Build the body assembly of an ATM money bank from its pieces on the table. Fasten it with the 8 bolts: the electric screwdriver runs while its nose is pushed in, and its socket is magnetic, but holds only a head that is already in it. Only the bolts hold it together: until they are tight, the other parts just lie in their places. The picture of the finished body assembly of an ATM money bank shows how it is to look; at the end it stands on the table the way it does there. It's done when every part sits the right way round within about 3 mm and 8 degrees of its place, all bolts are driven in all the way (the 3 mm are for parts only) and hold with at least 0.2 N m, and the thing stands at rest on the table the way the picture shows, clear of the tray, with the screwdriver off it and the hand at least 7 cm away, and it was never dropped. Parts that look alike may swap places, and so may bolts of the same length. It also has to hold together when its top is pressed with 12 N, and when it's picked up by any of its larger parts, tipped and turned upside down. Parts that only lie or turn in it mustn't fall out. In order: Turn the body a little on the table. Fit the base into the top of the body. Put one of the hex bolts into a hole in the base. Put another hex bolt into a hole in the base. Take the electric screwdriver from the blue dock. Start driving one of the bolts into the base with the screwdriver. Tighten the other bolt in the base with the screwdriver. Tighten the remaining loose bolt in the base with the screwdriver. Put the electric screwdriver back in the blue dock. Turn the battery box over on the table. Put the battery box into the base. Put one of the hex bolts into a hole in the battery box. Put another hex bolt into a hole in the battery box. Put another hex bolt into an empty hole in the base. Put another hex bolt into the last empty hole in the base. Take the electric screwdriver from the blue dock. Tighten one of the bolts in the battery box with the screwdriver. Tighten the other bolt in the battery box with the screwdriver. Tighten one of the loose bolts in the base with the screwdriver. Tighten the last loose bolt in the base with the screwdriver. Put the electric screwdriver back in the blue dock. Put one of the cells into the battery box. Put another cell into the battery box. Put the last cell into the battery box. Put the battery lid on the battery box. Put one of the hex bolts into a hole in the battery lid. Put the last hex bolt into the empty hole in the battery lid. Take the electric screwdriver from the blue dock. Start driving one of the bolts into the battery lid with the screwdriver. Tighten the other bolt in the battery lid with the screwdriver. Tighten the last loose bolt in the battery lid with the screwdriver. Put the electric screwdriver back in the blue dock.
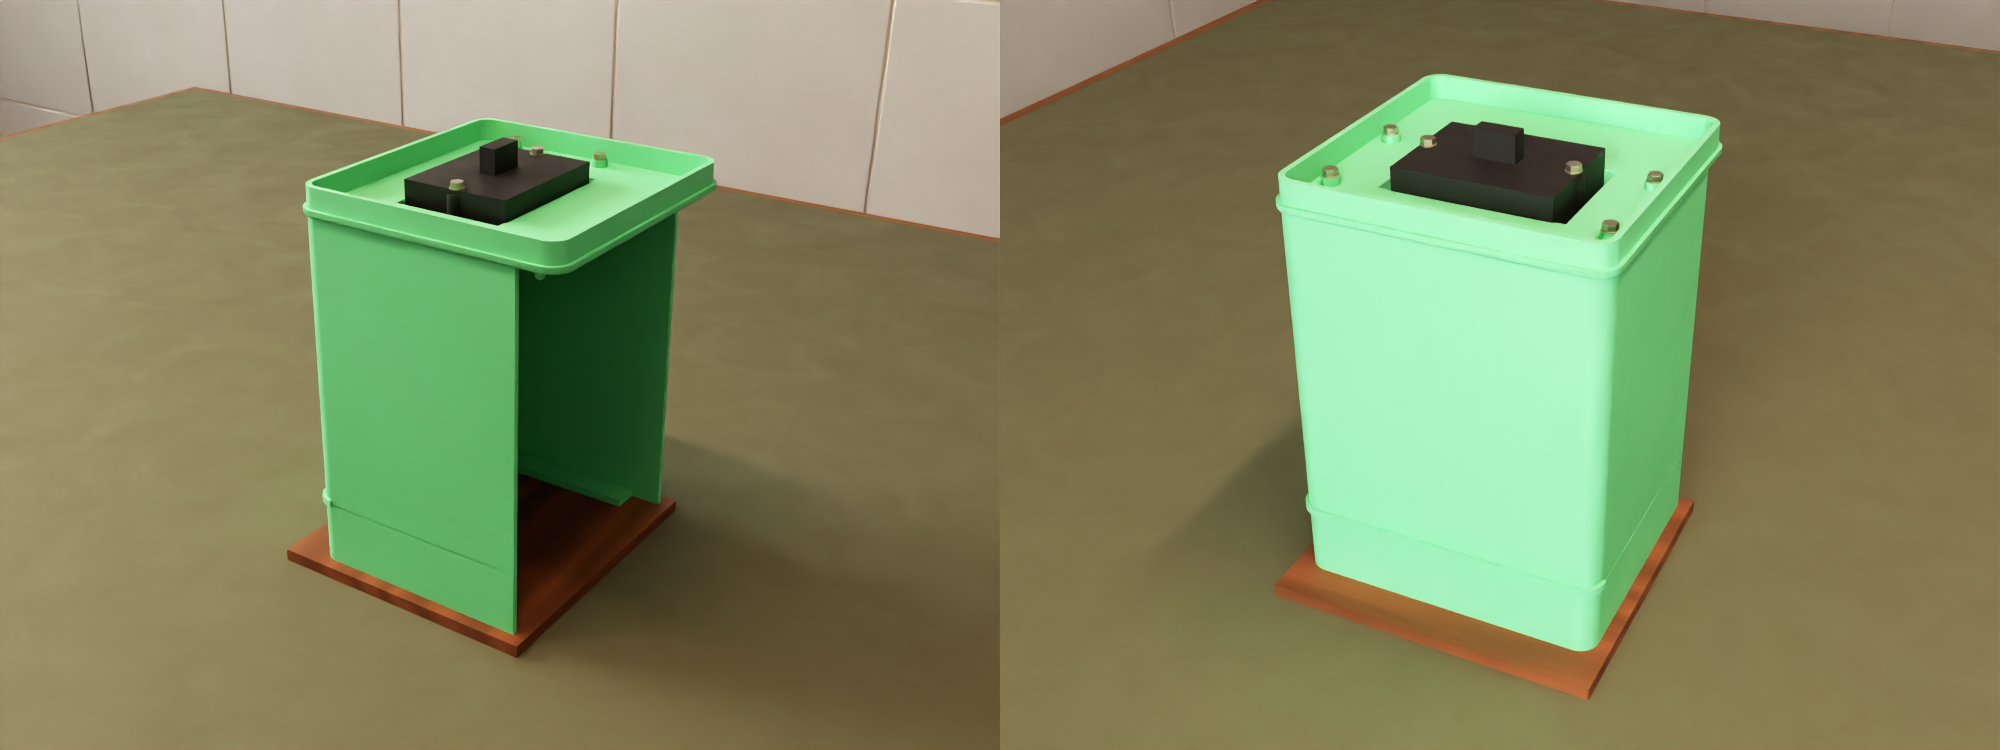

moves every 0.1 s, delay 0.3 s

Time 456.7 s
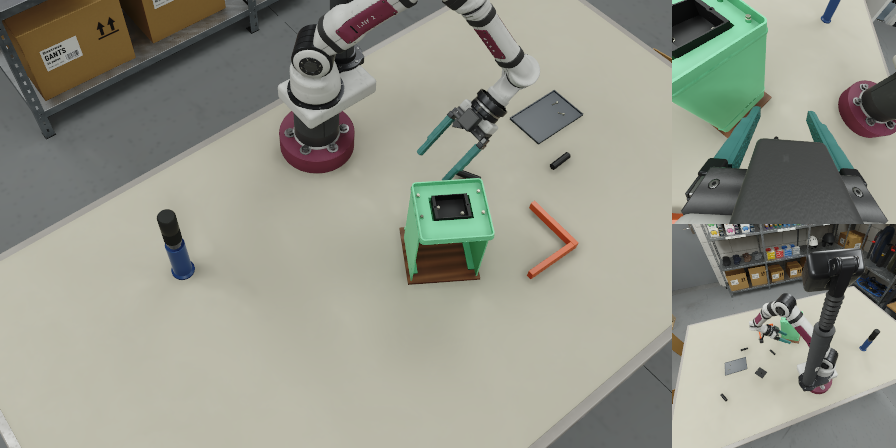C557 R556819491439569460439492579068

R518534505496497498500
R507523502
R502512500500499498500
hold
hold
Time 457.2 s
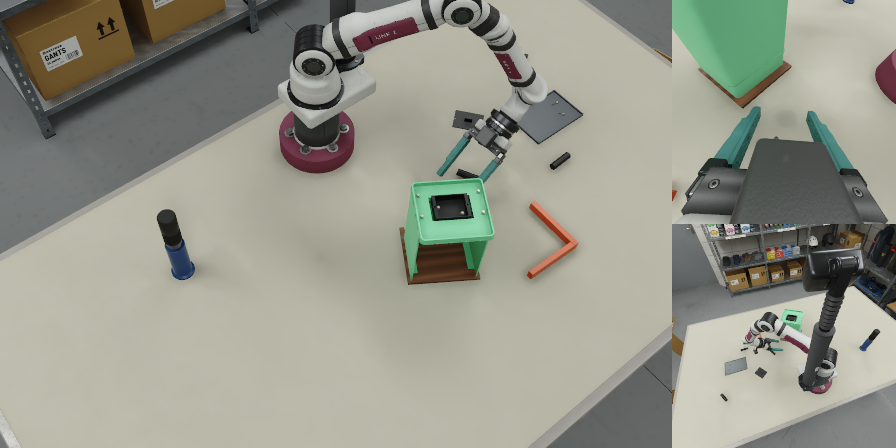C557 R567838494442564450435501576068

hold
hold
hold
hold
hold
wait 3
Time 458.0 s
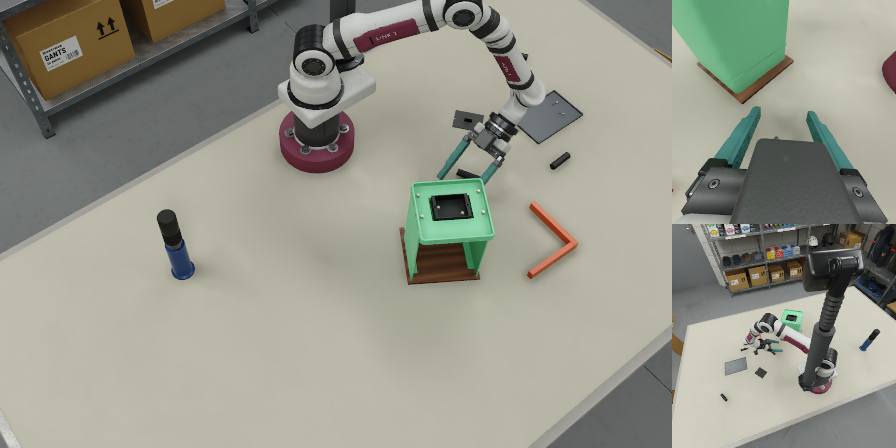C557 R567839494443565449435502576068

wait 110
R500498500
R500492500502500500500
R501486502506499500500
R503484505516498499500
R505485509524497497500
R507491511527494493500
R509498511527492488500
R511503511526492485500
